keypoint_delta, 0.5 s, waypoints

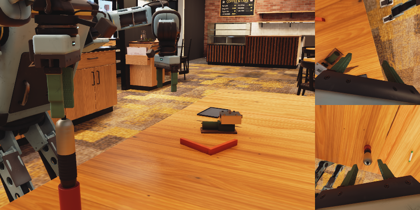R -165 129 526, -1 100 0, 3 0 -100, 58. L 34 218 1192, 0 100 1, -52 -1 86, 90. Base. Camera 369, 0 24 97, 100 1 0

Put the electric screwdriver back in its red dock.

R501480499499499501499500501 L500499500500500499500500499 B500500500
